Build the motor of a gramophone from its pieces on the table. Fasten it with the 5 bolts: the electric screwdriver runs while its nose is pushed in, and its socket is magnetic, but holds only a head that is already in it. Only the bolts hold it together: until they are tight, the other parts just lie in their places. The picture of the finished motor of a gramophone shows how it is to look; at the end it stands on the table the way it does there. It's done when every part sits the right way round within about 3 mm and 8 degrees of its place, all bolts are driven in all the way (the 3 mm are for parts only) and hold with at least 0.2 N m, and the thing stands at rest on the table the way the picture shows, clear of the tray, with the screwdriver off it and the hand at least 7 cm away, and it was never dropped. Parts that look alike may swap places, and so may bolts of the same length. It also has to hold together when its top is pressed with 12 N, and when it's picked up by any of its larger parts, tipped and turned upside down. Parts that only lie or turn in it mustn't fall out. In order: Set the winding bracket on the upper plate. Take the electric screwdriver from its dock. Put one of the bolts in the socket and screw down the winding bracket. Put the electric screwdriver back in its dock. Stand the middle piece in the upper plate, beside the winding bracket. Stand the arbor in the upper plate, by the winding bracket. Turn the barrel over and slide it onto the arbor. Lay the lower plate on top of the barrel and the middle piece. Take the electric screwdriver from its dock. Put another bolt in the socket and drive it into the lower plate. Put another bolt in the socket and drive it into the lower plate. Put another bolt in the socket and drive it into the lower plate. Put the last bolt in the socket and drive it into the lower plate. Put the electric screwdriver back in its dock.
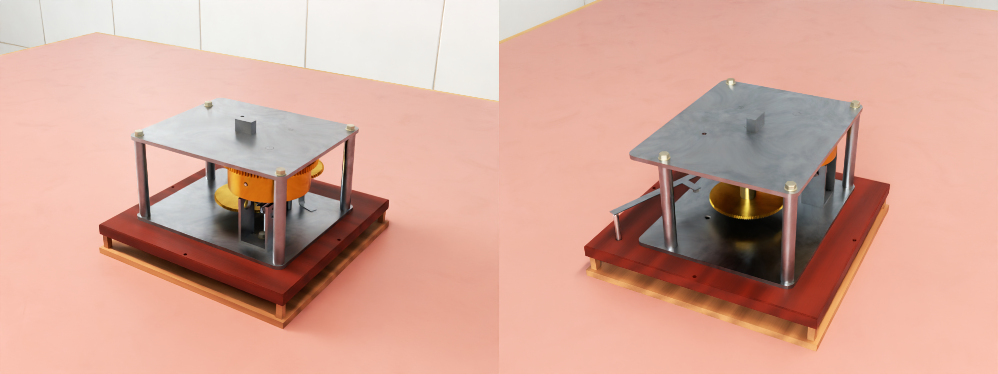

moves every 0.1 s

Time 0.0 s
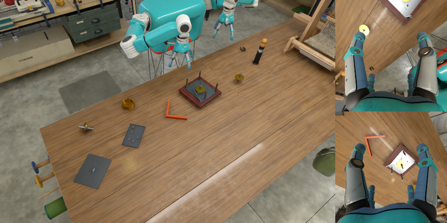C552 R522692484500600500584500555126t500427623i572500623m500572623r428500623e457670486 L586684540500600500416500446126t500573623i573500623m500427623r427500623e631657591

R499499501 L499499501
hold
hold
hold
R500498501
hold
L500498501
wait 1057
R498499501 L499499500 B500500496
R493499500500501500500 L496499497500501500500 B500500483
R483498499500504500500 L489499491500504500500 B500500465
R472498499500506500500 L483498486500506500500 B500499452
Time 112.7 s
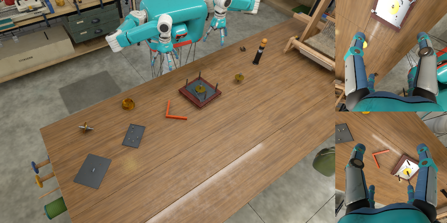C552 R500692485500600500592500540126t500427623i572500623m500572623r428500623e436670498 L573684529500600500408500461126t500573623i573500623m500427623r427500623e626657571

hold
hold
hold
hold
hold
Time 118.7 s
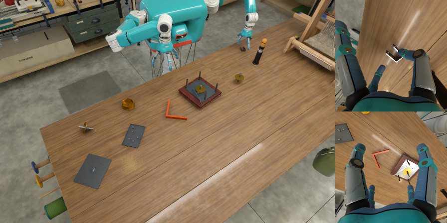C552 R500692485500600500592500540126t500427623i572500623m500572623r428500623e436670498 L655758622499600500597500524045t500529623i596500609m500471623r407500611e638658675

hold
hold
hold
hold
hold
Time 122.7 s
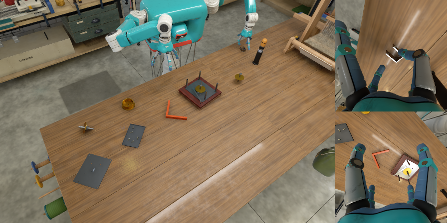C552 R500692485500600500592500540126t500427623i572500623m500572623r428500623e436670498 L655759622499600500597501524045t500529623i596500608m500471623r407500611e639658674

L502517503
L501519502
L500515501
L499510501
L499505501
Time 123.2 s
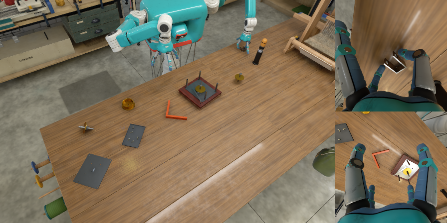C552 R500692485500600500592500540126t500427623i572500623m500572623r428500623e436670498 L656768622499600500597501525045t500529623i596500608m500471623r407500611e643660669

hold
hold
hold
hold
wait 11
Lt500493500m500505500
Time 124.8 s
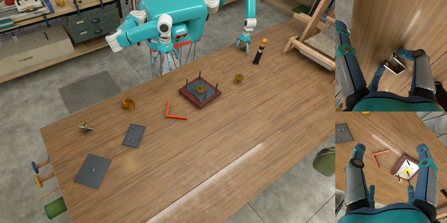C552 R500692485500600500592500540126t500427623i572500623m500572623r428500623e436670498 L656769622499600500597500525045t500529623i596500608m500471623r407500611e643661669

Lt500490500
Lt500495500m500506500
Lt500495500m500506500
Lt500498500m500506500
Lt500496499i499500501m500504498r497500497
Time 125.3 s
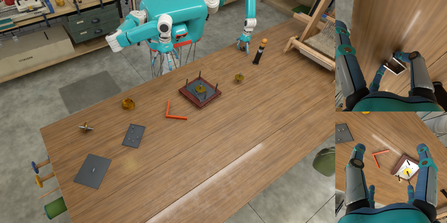C552 R500692485500600500592500540126t500427623i572500623m500572623r428500623e436670498 L656769622499600500597500525029t500520623i596500608m500478624r407500611e643661669

Lt500494498i495500504m500507497r499500500
Lr501500501
Li495500504r502500502
Li495500504m500507498r503500502
Li495500504r503500502
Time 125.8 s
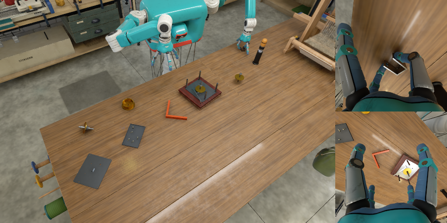C552 R500692485500600500592500540126t500427623i572500623m500572623r428500623e436670498 L656769622499600500597500525026t500519623i591500612m500479623r408500612e643661669

Li494500504r503500502
Li495500503r504500503
Lr505500503
Li497500502
hold
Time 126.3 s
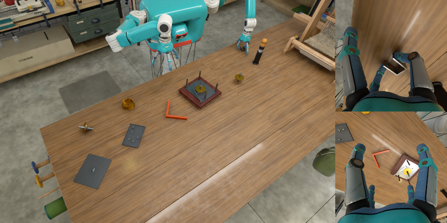C552 R500692485500600500592500540126t500427623i572500623m500572623r428500623e436670498 L656769622499600500597501525026t500519623i584500617m500479623r414500617e643661669

Lr502500501
hold
hold
hold
hold
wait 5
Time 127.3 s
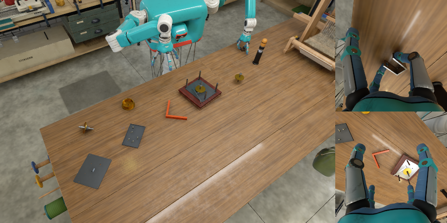C552 R500692485500600500592500540126t500427623i572500623m500572623r428500623e436670498 L656769622499600500597501525026t500519623i583500618m500479623r417500618e643661669

hold
hold
hold
hold
hold
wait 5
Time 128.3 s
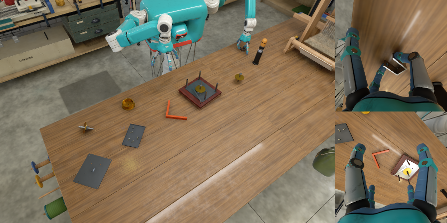C552 R500692485500600500592500540126t500427623i572500623m500572623r428500623e436670498 L656769622499600500597501525026t500519623i583500618m500479623r417500618e643661669

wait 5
Lt500495498
Lm500506498
hold
hold
hold
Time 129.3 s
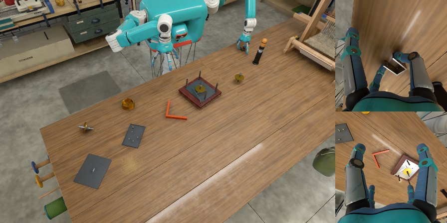C552 R500692485500600500592500540126t500427623i572500623m500572623r428500623e436670498 L656769622499600500597501525026t500518623i583500618m500479623r417500618e643661669

hold
hold
hold
hold
hold
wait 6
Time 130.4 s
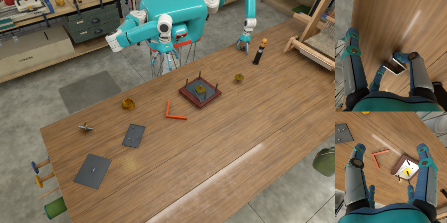C552 R500692485500600500592500540126t500427623i572500623m500572623r428500623e436670498 L656769622499600500597501525026t500518623i583500618m500479623r417500618e643661669

hold
L500492501
L500481501e489497514
L500467501m500507497
L499455500
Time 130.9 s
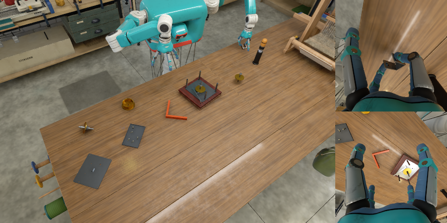C552 R500692485500600500592500540126t500427623i572500623m500572623r428500623e436670498 L656761622500600500597500525025t500518623i583500618m500479623r417500618e639659674

L498450497
L497450492e482498518
L497449489m500506498
L498447489
L497446489
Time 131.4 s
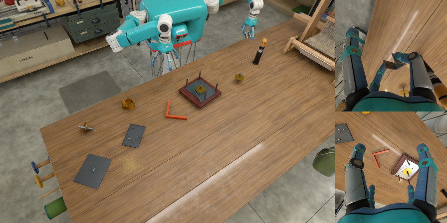C552 R500692485500600500592500540126t500427623i572500623m500572623r428500623e436670498 L654730617500600500597500525025t500518623i583500618m500480623r417500618e630657683

L497447489e500503503
L496449486
L494451483
L490460473500500500500
L487471461
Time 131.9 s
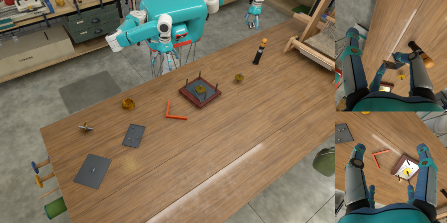C552 R499692485500600500592500540126t500427623i572500623m500572623r428500623e436670498 L650705606500600500597500525025t500518623i583500618m500480623r417500618e634657679

L485484454
L484495451
L482500451
L481500450
L482503451
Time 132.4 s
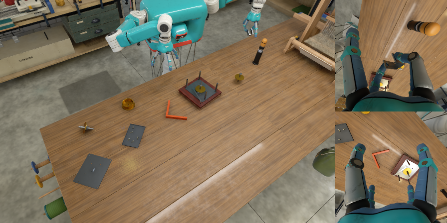C552 R500692485500600500592500540126t500427623i572500623m500572623r428500623e436670498 L640704579500600501597500525025t500518623i583500618m500480623r417500618e650658653

L483509452e515504448
L484518455
L485526458
L488532465
L491533472
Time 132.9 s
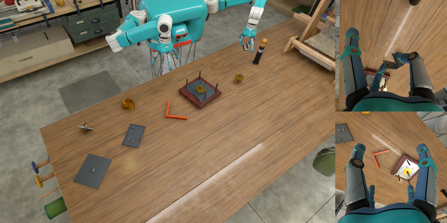C552 R500692485500600500592500540126t500427623i572500623m500572623r428500623e436670498 L633716557500600501597500525025t500518623i583500618m500480623r417500618e656663626

L493526480
L495517487
L497509494
hold
hold
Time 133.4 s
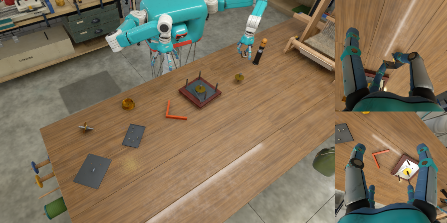C552 R500692485500600500592500540126t500427623i572500623m500572623r428500623e436670498 L631725550500600500597500525025t500518623i583500618m500480623r417500618e656668618

hold
hold
hold
hold
hold
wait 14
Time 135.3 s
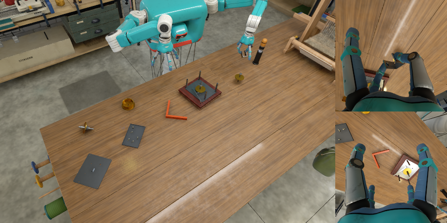C552 R500692485500600500592500540126t500427623i572500623m500572623r428500623e436670498 L631725551500600500597500525025t500518623i583500618m500480623r417500618e656668618

hold
hold
hold
hold
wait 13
Lt500497499m500504499
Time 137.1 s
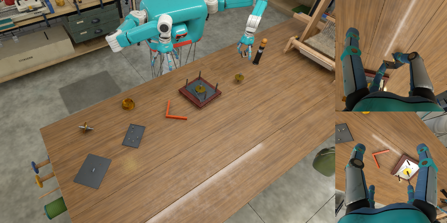C552 R500692485500600500592500540126t500427623i572500623m500572623r428500623e436670498 L631725551500600500597500525025t500518623i583500618m500480623r417500618e656668618

Li501500499r499500500
Li502500498m500503499r498500499
Lt500498499i503500498r497500498
Li504500498r497500498
Li504500498
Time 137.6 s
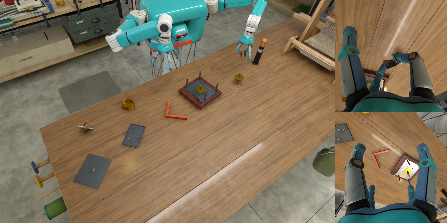C552 R500692485500600500592500540126t500427623i572500623m500572623r428500623e436670498 L631725551500600500597500525026t500518623i586500616m500479623r414500616e656668618

Lr497500498
hold
Li501500499
hold
Li501500499r499500499
Li501500499
Li501500499
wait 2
Lr499500500
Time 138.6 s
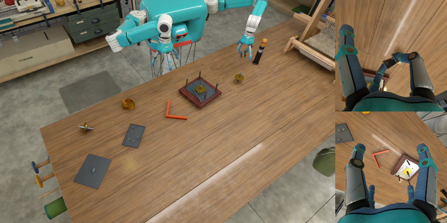C552 R500692485500600500592500540126t500427623i572500623m500572623r428500623e436670498 L631725551500600500597500525026t500518623i589500614m500479623r411500614e656668618

hold
hold
Lr499500499
Lr498500498
Lt500497499i499500501m500505498r499500499
Lt500496498i498500502m500506497r499500499
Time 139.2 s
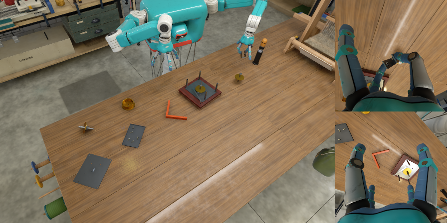C552 R500692485500600500592500540126t500427623i572500623m500572623r428500623e436670498 L631725551500600500597500525026t500518623i589500614m500479623r410500614e656668618

Li497500502r499500499
Li496500503m500506498r499500499
Li496500502r499500499
Li497500502
hold
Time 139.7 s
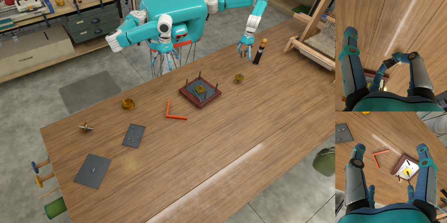C552 R500692485500600500592500540126t500427623i572500623m500572623r428500623e436670498 L631725551500600500597500525025t500518622i584500618m500480623r414500617e656668618

Li499500501
Lr497500498
hold
hold
Li499500500
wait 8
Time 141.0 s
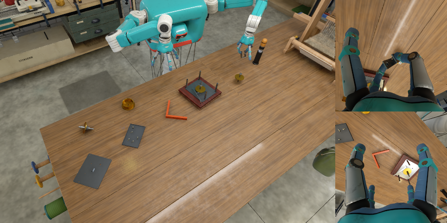C552 R500692485500600500592500540126t500427623i572500623m500572623r428500623e436670498 L631725551500600500597500525025t500518622i582500618m500480623r411500615e656668618

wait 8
Lm500507498
hold
hold
hold
Lt500496499m500506498
Li501500500m500505498
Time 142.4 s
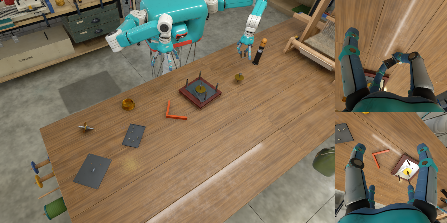C552 R500692485500600500592500540126t500427623i572500623m500572623r428500623e436670498 L631725551500600500597500525025t500518623i582500618m500480623r411500615e656668618

Li502500499r499500499
Lt500497499i502500499m500504498
Lt500498499i503500498m500503498r498500498
Lt500499499i504500497m500502499r496500497
Li505500497r495500496
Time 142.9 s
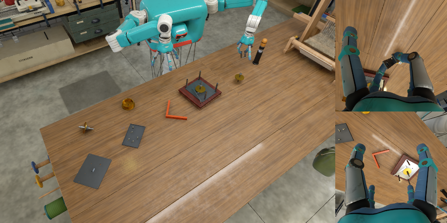C552 R500692485500600500592500540126t500427623i572500623m500572623r428500623e436670498 L631725551500600500597500525025t500518623i585500617m500479623r413500616e656668618

Lt500496498m500505498
Lt500495498i501500500m500507497r498500498
Li497500502r499500499
Li498500502r500500499
Lr499500499
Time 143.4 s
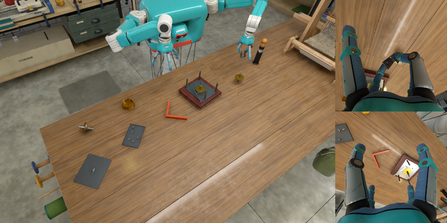C552 R500692485500600500592500540126t500427623i572500623m500572623r428500623e436670498 L631725551500600500597500525025t500518623i588500616m500480623r413500616e656668618

Li499500501m500506498r499500499
Li499500500
Li501500499
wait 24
Lt500497499m500505498
Li504500497m500504499r495500497
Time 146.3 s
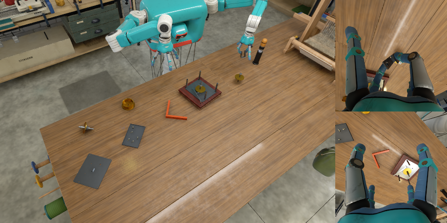C552 R500692485500600500592500540126t500427623i572500623m500572623r428500623e436670498 L631725551500600500597500525025t500518623i585500617m500480623r415500617e656668618

Lt500498499i505500496m500503499r495500496
Li506500496r494500496
Lt500498500i506500495m500503499
Lm500502499r499500499
Li505500496r499500499
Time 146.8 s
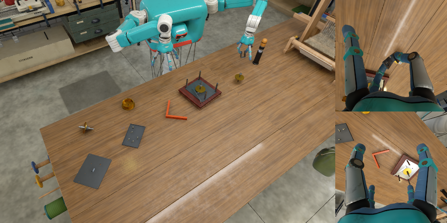C552 R500692485500600500592500540126t500427623i572500623m500572623r428500623e436670498 L631725551500600500597500525026t500518623i588500615m500479623r409500613e656668618

Lt500498499
Li505500496
Lt500499499
hold
hold
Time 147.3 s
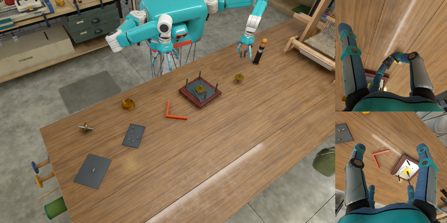C552 R500692485500600500592500540126t500427623i572500623m500572623r428500623e436670498 L631725551500600500597500525026t500519623i592500613m500479623r409500613e656668618

Lr499500499
hold
Li502500498m500502500
hold
hold
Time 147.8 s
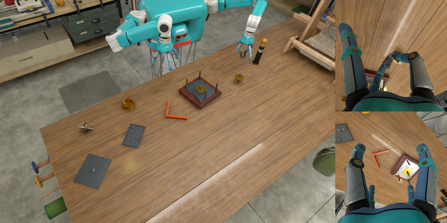C552 R500692485500600500592500540126t500427623i572500623m500572623r428500623e436670498 L631725551500600500597500525026t500519623i591500613m500479623r408500612e656668618

hold
hold
hold
hold
hold
Lt500497499m500505498
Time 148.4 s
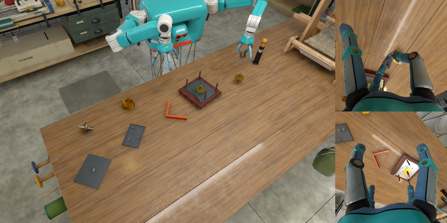C552 R500692485500600500592500540126t500427623i572500623m500572623r428500623e436670498 L631725551500600500597500525026t500519623i591500613m500479624r408500612e656668618

Lt500496499i502500498m500506498r502500502
Li501500499r504500503
Lm500505498
Lt500498499m500503499
hold
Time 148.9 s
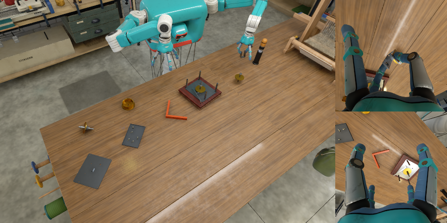C552 R500692485500600500592500540126t500427623i572500623m500572623r428500623e436670498 L631725551500600500597500525025t500518623i589500615m500479623r411500614e656668618

Li504500497m500502499r499500499
Lt500499499r498500498
Li505500496r497500498
Lt500498499m500504499r497500498
Lt500495499i501500499m500506498r499500500
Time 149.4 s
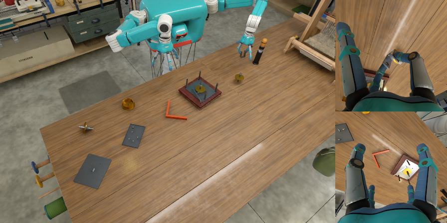C552 R500692485500600500592500540126t500427623i572500623m500572623r428500623e436670498 L631725551500600500597500525026t500519623i593500611m500479623r408500612e656668618

Lt500495498i498500501m500507497r503500503
Li497500502r505500504
Lt500496498i496500503m500506498r502500501
Li495500504m500505498
Li495500503r500500499
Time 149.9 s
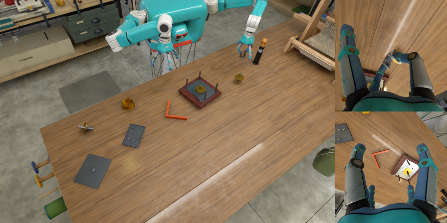C552 R500692485500600500592500540126t500427623i572500623m500572623r428500623e436670498 L631725551500600500597500525025t500518623i589500614m500480623r412500615e656668618

Li497500502r503500502
hold
Lm500506498
Li499500500
hold
hold
hold
Lm500505498
hold
hold
Li501500500m500506498
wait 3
Lm500505498
hold
Lt500497499
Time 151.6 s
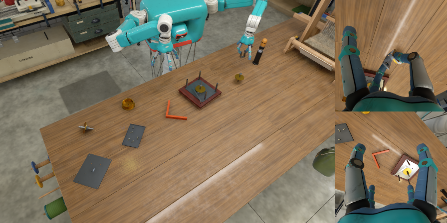C552 R500692485500600500592500540126t500427623i572500623m500572623r428500623e436670498 L631725551500600500597500525025t500518623i586500616m500479623r415500617e656668618

Lr499500499
hold
hold
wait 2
Li501500500
Lr499500500
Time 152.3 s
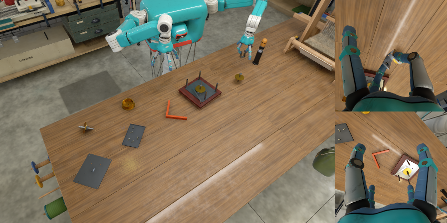C552 R500692485500600500592500540126t500427623i572500623m500572623r428500623e436670498 L631725551500600500597500525025t500518623i587500616m500479623r414500616e656668618

hold
Li503500498m500504499
Li504500497
Lr499500499
Lr498500498
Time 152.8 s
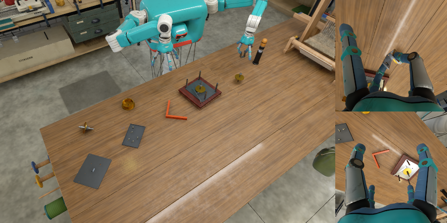C552 R500692485500600500592500540126t500427623i572500623m500572623r428500623e436670498 L631725551500600500597500525025t500518623i590500614m500479623r413500616e656668618

Lt500498499m500503499
Li501500499
Li502500498m500502499r498500499
Lt500499499r498500498
Lm500503499r498500499
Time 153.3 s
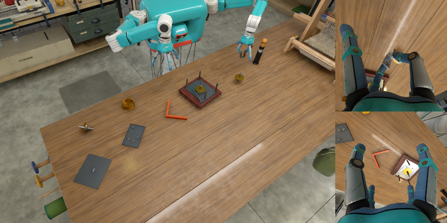C552 R500692485500600500592500540126t500427623i572500623m500572623r428500623e436670498 L631725551500600500597500525026t500518623i590500614m500479623r410500613e656668618

Lt500498499m500505498
Lt500495498i502500498m500507497r501500501
Li501500499m500507497r502500501
Li501500500
Li501500499r503500502
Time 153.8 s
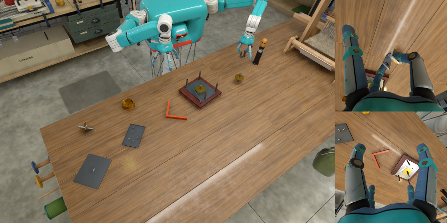C552 R500692485500600500592500540126t500427623i572500623m500572623r428500623e436670498 L631725551500600500597500525025t500518623i589500615m500480623r411500614e656668618

Li501500499r505500504
Li499500501r506500504
Li497500502r503500502
Lr500500499
Li499500500r501500500
Li499500501r502500501
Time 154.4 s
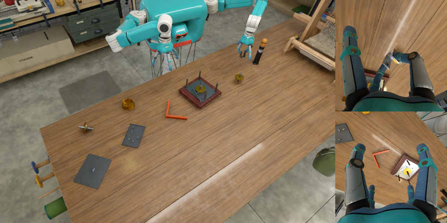C552 R500692485500600500592500540126t500427623i572500623m500572623r428500623e436670498 L631725551500600500597500525025t500518623i586500616m500480623r416500617e656668618

Li498500501
hold
Li499500500
Li499500501
Li499500501
Li498500501
Li500500499
Li500500499
Li499500500
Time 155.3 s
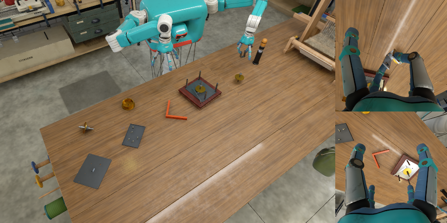C552 R500692485500600500592500540126t500427623i572500623m500572623r428500623e436670498 L631725551500600500597500525025t500518623i583500617m500480623r417500618e656668618

Li499500501
hold
R499499501 L499498500500501500500
R494505500e491499502 L496498498499507500500
R487513499e481497505 L491498496499515500500
R477523498e469496510 L484497493499525500500
